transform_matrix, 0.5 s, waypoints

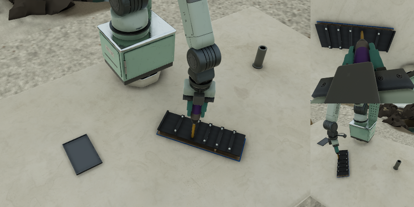R 447 -35 167, -1 0 -100, -63 -77 1, 33. Camera 944 -500 898, -59 36 -72, 53 85 -1
matrix: 0.774 -0.634 -0.006 0.447 -0.634 -0.774 -0.004 -0.035 -0.002 0.007 -1.000 0.167; gripper: 0.033

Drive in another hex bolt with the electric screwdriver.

matrix: 0.774 -0.633 -0.005 0.446 -0.633 -0.774 -0.001 -0.034 -0.003 0.004 -1.000 0.162; gripper: 0.000
